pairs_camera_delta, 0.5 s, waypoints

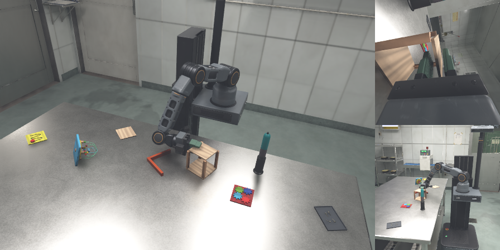R 48 105 1255, 93 24 -28, 6 -84 -54, 24. Base. Camera 872, 5 -84 -54

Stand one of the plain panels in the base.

position x=+0 y=-2 z=-1 grip=-24 | base forward=+0 left=+0 turn_left=+0.0
